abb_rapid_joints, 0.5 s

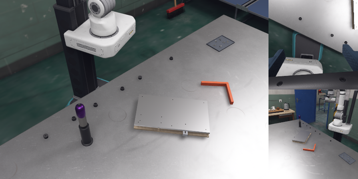R joints 4 -4 102 0 82 -15, 442 -26 1189, 1 -1 -100, 19 -98 1, 110. Torso joints 455. Base. Camera 766 -1054 1651, -31 64 -71, 90 44 0
MoveAbsJ [3.7,-3.5,101.6,-0.3,81.9,-14.6], vmax, fine, tool0;
g_MoveTo 110.0;
Set_torso [454.9];
Set_base [0.0,0.0,0.0];

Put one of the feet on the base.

MoveAbsJ [12.4,-3.2,101.3,0.0,81.9,-16.4], vmax, fine, tool0;
Set_base [-18.2,-1.5,7.6];
